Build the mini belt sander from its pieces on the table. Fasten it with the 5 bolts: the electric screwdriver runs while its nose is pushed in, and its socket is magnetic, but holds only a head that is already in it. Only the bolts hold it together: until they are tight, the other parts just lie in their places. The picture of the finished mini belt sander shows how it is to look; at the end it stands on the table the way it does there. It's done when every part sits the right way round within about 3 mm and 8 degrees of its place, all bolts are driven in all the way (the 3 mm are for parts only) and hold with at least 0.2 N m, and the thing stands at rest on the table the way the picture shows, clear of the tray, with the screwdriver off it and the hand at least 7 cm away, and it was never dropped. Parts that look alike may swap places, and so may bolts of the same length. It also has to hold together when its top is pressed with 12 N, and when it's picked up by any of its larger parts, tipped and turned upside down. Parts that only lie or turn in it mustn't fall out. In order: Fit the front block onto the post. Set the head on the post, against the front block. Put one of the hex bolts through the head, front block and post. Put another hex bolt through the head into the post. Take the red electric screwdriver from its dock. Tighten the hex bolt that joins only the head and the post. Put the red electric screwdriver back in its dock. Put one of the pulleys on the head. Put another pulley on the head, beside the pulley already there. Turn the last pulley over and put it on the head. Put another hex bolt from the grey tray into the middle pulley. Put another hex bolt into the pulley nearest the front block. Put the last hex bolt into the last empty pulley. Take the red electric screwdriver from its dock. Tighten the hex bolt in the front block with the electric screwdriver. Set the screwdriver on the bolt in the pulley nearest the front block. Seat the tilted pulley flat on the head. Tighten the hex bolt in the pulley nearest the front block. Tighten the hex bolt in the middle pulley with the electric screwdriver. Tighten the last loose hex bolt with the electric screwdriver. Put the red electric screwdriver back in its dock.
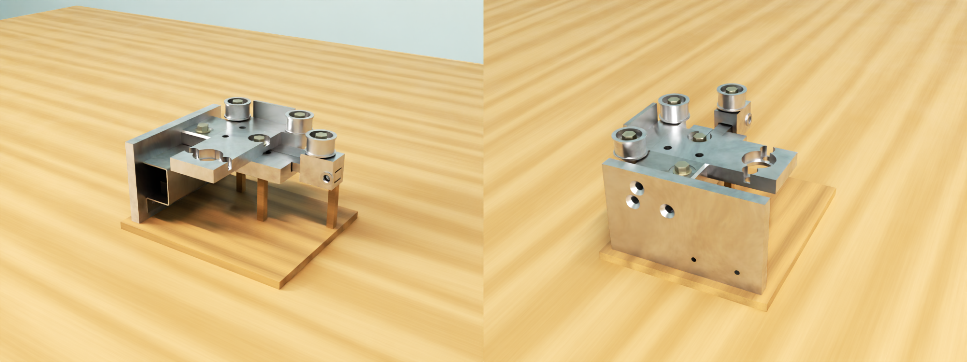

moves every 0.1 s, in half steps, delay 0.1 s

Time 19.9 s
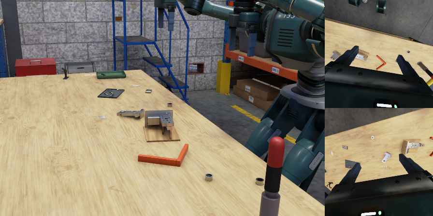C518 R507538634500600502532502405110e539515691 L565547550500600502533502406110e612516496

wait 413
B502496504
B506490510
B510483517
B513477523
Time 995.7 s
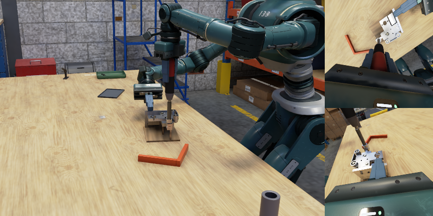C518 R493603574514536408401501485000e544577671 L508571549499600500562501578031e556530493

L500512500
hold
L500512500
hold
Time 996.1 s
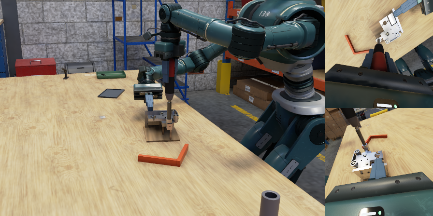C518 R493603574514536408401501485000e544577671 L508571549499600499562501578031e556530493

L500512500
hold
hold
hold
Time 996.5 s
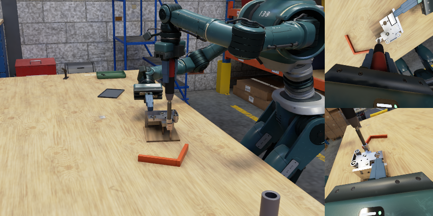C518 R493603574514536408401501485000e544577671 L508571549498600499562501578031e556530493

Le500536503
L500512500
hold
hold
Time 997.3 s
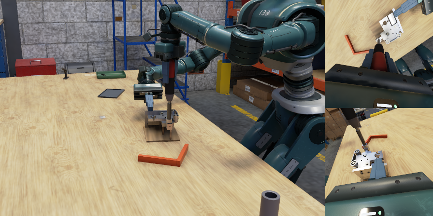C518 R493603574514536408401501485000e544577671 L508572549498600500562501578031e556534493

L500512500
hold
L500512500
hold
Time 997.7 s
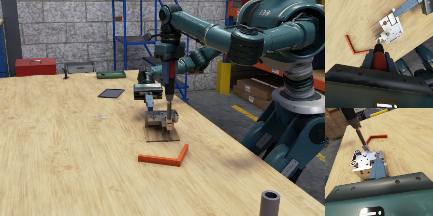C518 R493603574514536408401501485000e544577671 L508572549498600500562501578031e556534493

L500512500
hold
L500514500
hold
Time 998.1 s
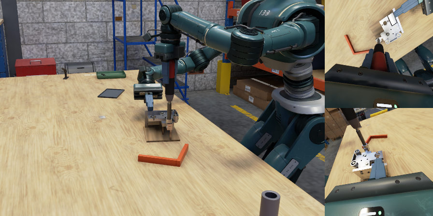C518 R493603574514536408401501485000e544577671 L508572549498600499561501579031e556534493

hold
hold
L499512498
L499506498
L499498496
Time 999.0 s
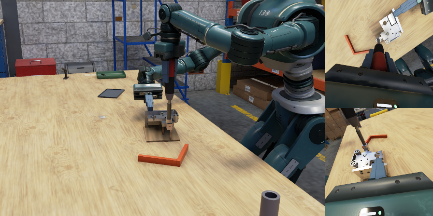C518 R492603574514536408401501485000e544577671 L508571548499600501562500578031e556534493

L500488497
L502486499e500482500
Re498504501 L502484499
L498486501e500476500
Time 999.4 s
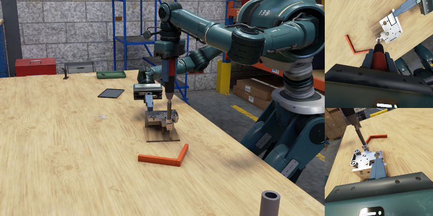C518 R492603574514536408401501486000e544576670 L508570548499600500562500579031e556533493

Re496512505 L498492501
L498490501e502484499
Re496512505
Le502490499
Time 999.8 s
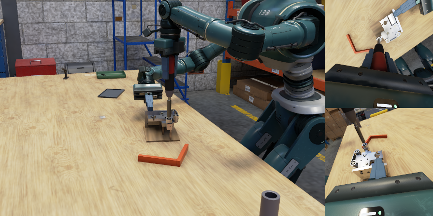C518 R492603574514536408401501486000e544576670 L508568548499600500562501578031e556530493

Re496512505
Le502492499
Re496512505
Le502490499
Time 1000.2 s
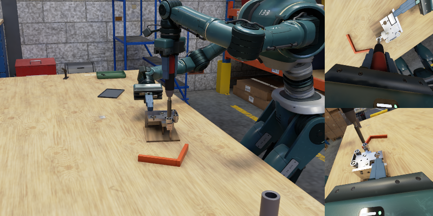C518 R492603574514536408401501486000e544576670 L508568548499600500562501578031e556530493

Re498510504
Le502490499
Re498508504
Le502492499
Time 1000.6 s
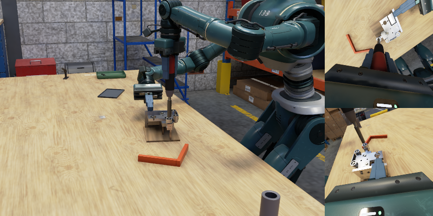C518 R492603574514536408401501486000e544576671 L508568548499600500562501578031e556530493

R500502500
hold
hold
hold
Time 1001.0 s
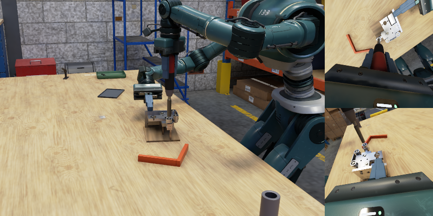C518 R492603574514536408401501485000e544576670 L508568548499600500562501578031e556530493

hold
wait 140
L498490501
L496480505
L490478527e483478520
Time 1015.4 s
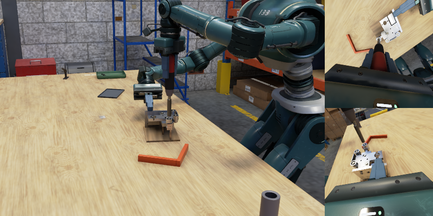C518 R492603574514536408401501485000e544576671 L508567548499600500562501578031e556530493

L483488557e468472538
L479494583
L480498591
L483504582
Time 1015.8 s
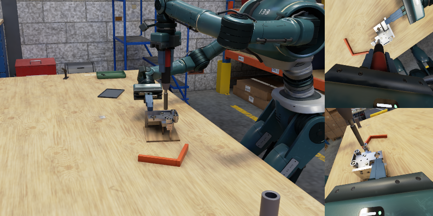C518 R492603574514536408401501485000e544576670 L504565561499600500562501578031e550525500

L488514561
L493520535
L498520514
L501512502
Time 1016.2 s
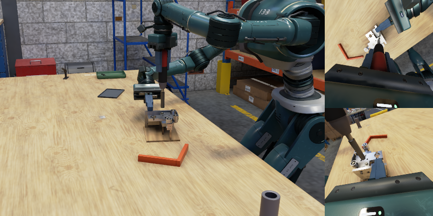C518 R492603574514536408401501485000e544576670 L502568572499600500562501578031e544526511

L502504499
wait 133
L500500500
L500506500500498500500
L500510500
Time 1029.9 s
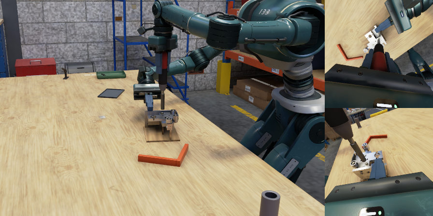C518 R492603574514536408401501485000e544576670 L503570572499600500562501578031e544527511

L498512501
L498512501
L500514500
L500512500
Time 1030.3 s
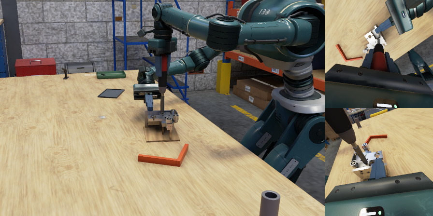C518 R492603574514536408401501485000e544576670 L502572572499600500561501579031e544528511

L500514500
hold
L500512500
hold
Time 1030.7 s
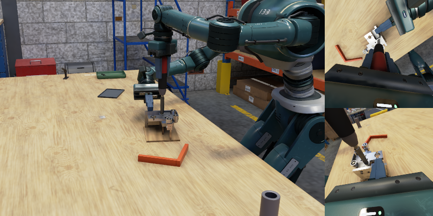C518 R492603574514536408401501486000e544576670 L502573572499600500561501579031e544529510

L500510500
L500510500
hold
L502512499
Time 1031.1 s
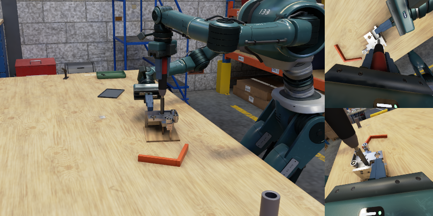C518 R492603574514536408401501485000e544576670 L502574572499600500561501579031e544529511

L500512497
L500514497
hold
hold
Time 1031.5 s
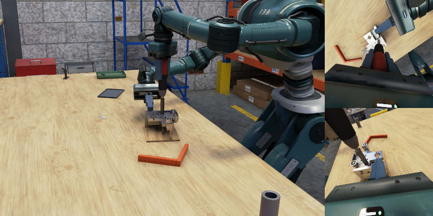C518 R492603574514536408401501486000e544576670 L502575572498600500561501579031e544530510

L500514500
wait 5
L500516497
hold
L499514498
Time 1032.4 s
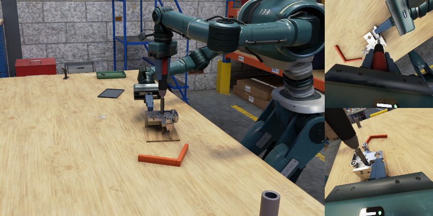C518 R493603574514536408401501485000e544576670 L502575572498600500561501579031e544530510

hold
hold
hold
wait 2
Le500526500
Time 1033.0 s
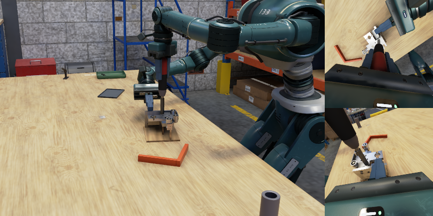C518 R493603574514536408401501485000e544576670 L502575572499600500561501579031e544530511

Re498502501
hold
L502512499
L500504500
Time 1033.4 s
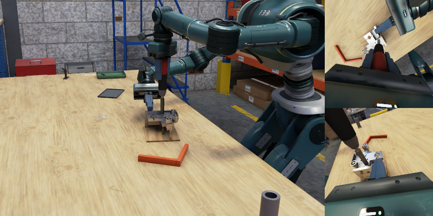C518 R492603574514536408401501485000e544576670 L502575572499600500561501579031e544531511

L498498501
L500494503
L500494503
L500494503
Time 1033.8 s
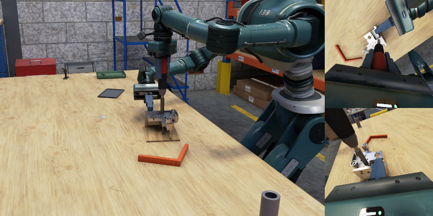C518 R492603574514536408401501485000e544576671 L502574573499600499561501579031e543530511

L500492503
L501488502
L501486502
L500486500
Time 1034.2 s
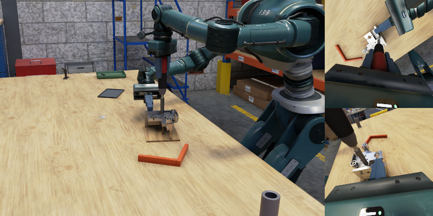C518 R492603574514536408401501485000e544576671 L502572573499600499561501579031e543530511

L499488498
L499490498
hold
hold
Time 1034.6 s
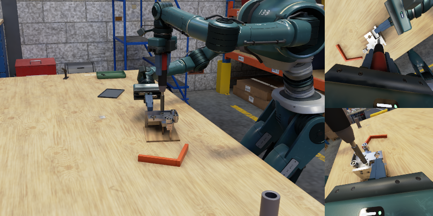C518 R492603574514536408401501486000e544576671 L502570573499600500561501579031e543529511

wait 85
R500500500
R502494499 L502486499
R502486499 L502472499
R501476504498500501500 L505452489e504470492
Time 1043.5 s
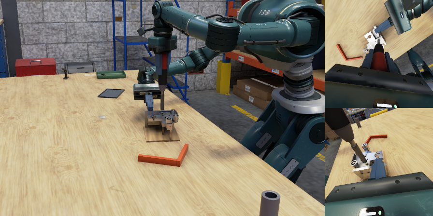C518 R492602574514536408401501486000e544576671 L502568573499600500561501579031e543528511

R498472514e499494516 L512444476e513460481
R494468529 L523456446
R492468546502500499540 L534482421
R490458557502500499540 L537490401
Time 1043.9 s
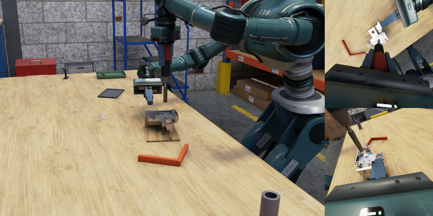C518 R491595580514536408401501486000e544574676 L506560563498600500561501579031e548523503

R495464561502500499540 L541496398
R493464565500500500538 L539498402
R490466567 L537498406
R491470562 L535500405
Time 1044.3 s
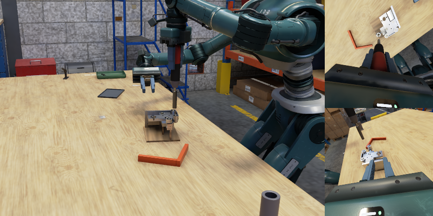C518 R490588593513537408401501486033e545571686 L514560542498600500561501579031e562525487

R491472556 L537500401
R494476546 L539500397
R497480537 L540498399
R499488526e501488519 L538496400
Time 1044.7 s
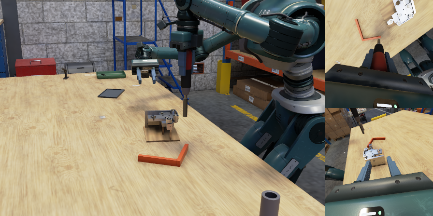C518 R489583603513537408401501486044e546569692 L522560521499600500561501579031e578526476

R499492518 L538494403
L536494404
L536494404
L536496404
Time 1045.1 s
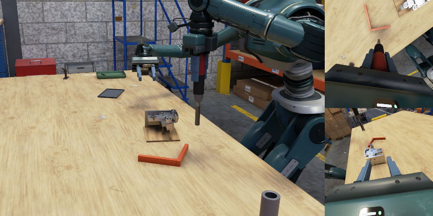C518 R488582605514537408401501486044e546567694 L529560503499600500561501579031e590527471

L538498403
L537500401
L535500402
L537498401
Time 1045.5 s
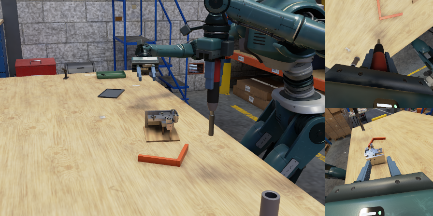C518 R488582605514537408401501486044e546568693 L536560483499600500561501579031e605528469

L538496403
L539494402
L541496403
L538498403
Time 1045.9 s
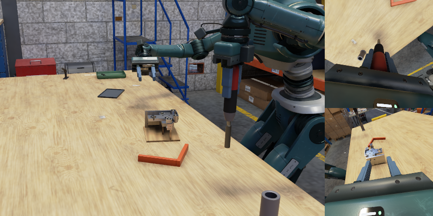C518 R488582605514537408401501486044e546568693 L545559460499600500561501579031e616528468

L536500404
L535498402
L537496401
L536494404
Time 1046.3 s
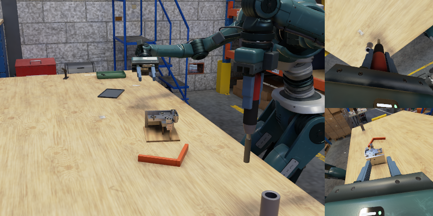C518 R488582605514537408401501486044e546568693 L553559439499600500561501579031e618527468

L536496407
L529506421
L522520442
L511524467
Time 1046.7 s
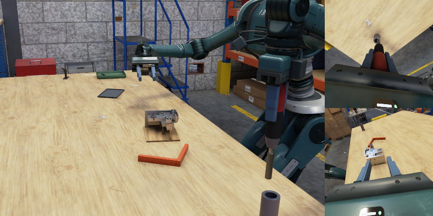C518 R488582605514537408401501486044e546568693 L559561422499600500561501579031e615527468

L503522490
L498512501
L500504503
hold
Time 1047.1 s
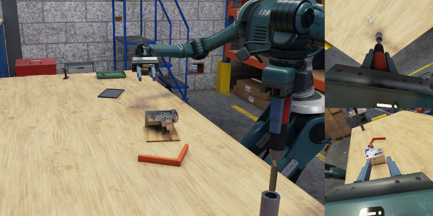C518 R488582605514537408401501486044e546568693 L559564421499600500561501579031e615528468

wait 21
L500500500
L500508503
L501518504500502500500
L502526503
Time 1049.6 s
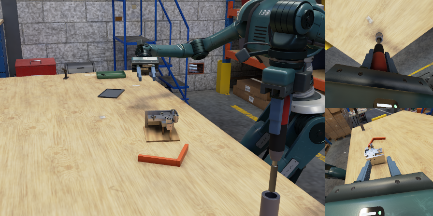C518 R488582605514537408401501486044e546568693 L559566421499600500561501579031e616528468

L501534502
L501548502
L500558500
L502558499
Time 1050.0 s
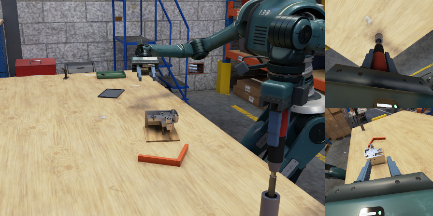C518 R488582605514537408401501486044e546568693 L559573422499600500562501578031e618528468

L501548502
L501534502
L498522501
L498514501
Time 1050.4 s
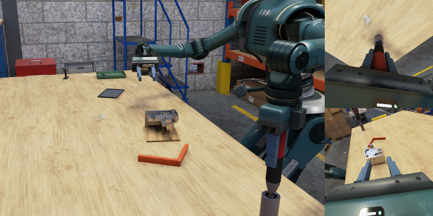C518 R488582605514537408401501486044e546568693 L560584422499600500562501578031e618528468

L498510501
L501506502
hold
hold
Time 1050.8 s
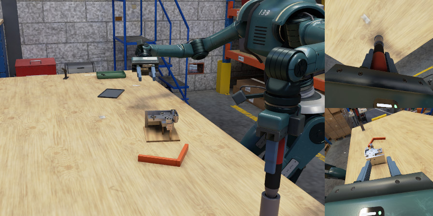C518 R488582605514537408401501486044e546568693 L560587422499600500562501578031e618528468

L500496500
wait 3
L500500500
L498504501
L498506501
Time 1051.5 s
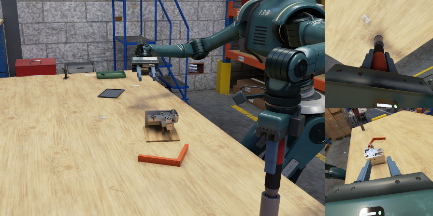C518 R488582605514537408401501486044e546568693 L559587422499600500562501578031e618528468

L500502500500500500525
L501500502
hold
hold
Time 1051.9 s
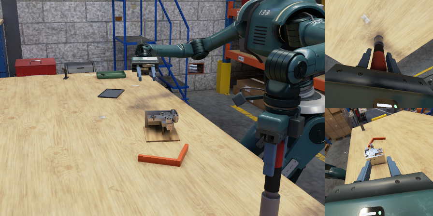C518 R488582605514537408401501486044e546567693 L559587422499600500562501578051e618528468

hold
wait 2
L495500504
L487500509
L471500521
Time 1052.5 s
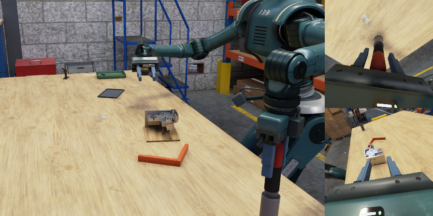C518 R488582605514537408401501486044e546568693 L559588423499600500562501578056e618528468

L456500535
L444500546
L439500549
L442500545
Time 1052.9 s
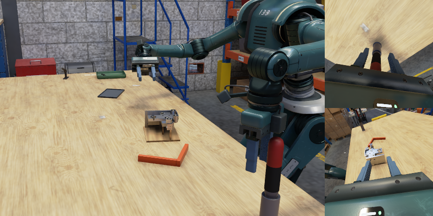C518 R488582605514537408401501486044e546568693 L550588430499600500562501578056e613529468

L450502539
L462502530
L475502521
L488500511
